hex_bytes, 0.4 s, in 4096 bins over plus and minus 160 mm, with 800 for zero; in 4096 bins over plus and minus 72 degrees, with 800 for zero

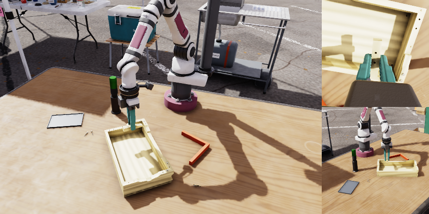R -101 587 736, 1 100 -1, -46 1 89, 13. Camera 688, 1 56 83, 100 -2 0

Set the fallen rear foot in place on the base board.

A03ABB8D87F980487DFEA
